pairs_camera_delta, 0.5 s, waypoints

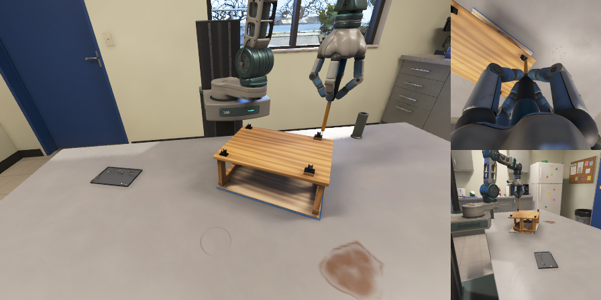R 304 -164 582, 4 86 50, 80 27 -53, 19, tips 0 -19 155, 19 0 155, 0 19 155, -19 0 155. Base. Camera 448, -4 -86 -51

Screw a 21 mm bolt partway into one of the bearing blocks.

position x=+0 y=+4 z=+3 grip=-15 thumb thumb_x=+0 thumb_y=+21 thumb_z=-13 index index_x=-32 index_y=+0 index_z=-22 middle middle_x=+0 middle_y=-33 middle_z=-23 ring ring_x=+33 ring_y=+0 ring_z=-23 | base forward=+0 left=+0 turn_left=+0.0
